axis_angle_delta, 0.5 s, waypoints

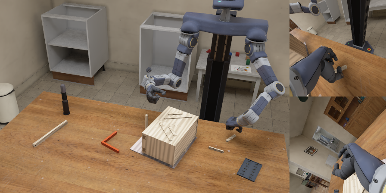R 602 -253 321, 42 90 9, 91 -42 0, 12, tips 17 28 106, 17 66 108, 6 43 74, -10 41 66, -21 39 59. L 427 171 57, -22 14 -96, 55 83 0, 12, tips 18 -28 106, 18 -66 108, 6 -43 74, -10 -40 66, -22 -39 60. Base. Camera 2016 47 1230, -81 -23 -53, -28 96 2

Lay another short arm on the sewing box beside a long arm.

right position: 0.0 0.0 0.0; gripper: 1.2; thumb: 0.0 -0.1 0.0; index: 0.0 0.1 0.0; middle: -0.1 0.0 0.0; ring: 0.0 0.0 0.0; little: 0.0 0.0 0.0
left position: 0.1 0.0 -6.1; rotation: 0.66 0.35 0.66 0.5; gripper: 1.2; thumb: 0.0 0.0 0.0; index: 0.0 0.0 0.0; middle: 0.0 0.0 0.0; ring: 0.0 0.0 -0.1; little: 0.0 0.0 0.0
base: 0.0 0.0 0.0
